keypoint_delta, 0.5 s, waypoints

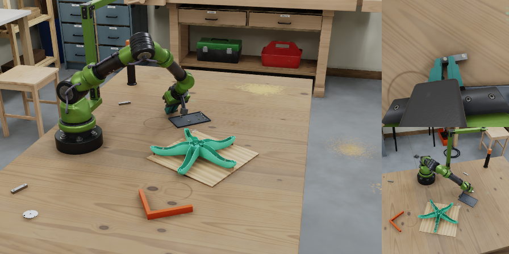R -92 788 1793, -31 79 53, 86 0 51, 13. Camera 809, 0 44 90, 100 1 0

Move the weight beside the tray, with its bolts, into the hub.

R510485508461493488529493528
